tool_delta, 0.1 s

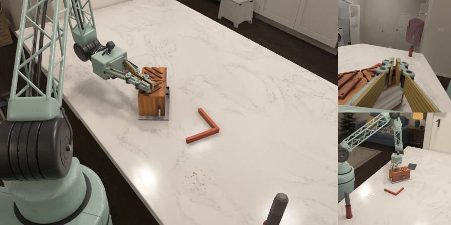R -82 688 958, 75 7 -66, -66 1 -75, 6. Base. Camera 822, 0 65 76, 100 0 0

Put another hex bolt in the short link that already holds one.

R503500500500500500499 B500500500
